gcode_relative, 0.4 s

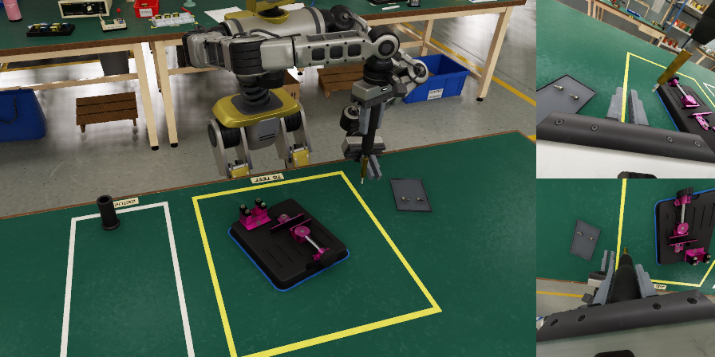R 467 55 272, 0 0 -100, 17 -99 0, 34. L 447 113 92, 92 -23 -32, -19 -97 14, 12. Base. Camera 1231 -603 841, -72 36 -60, 45 89 0

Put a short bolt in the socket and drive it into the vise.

T1 G91 G1 X-10.4 Y-88.7 Z-15.1 A0.0 B0.0 C0.0 S24.3
T2 G91 G1 X13.0 Y21.6 Z-10.1 A-8.6 B22.3 C7.1 S11.5
